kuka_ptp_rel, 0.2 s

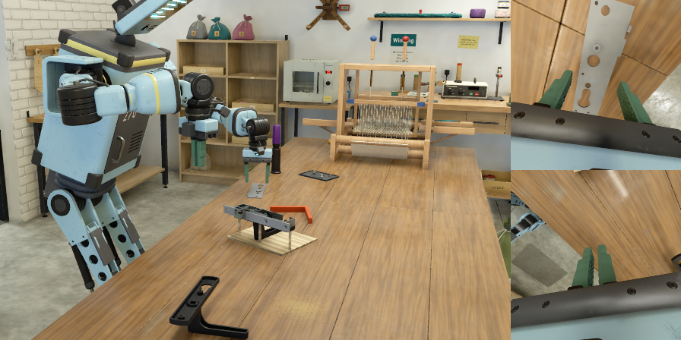R joints 105 65 -81 111 -89 96 -13, 442 -338 266, 0 0 -100, 87 -50 0, 9. L joints 59 52 -56 100 -119 87 -42, 449 321 47, -1 0 -100, -99 -14 1, 67. Torso joints 468. Base. Camera 960 -1817 637, -23 94 -24, 97 24 1

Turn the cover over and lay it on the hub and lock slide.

R: GRIP(9.3)
L: PTP_REL {A1 -1.09, A2 -0.91, A3 -0.78, A4 -2.07, A5 -1.24, A6 -2.10, A7 -0.73}
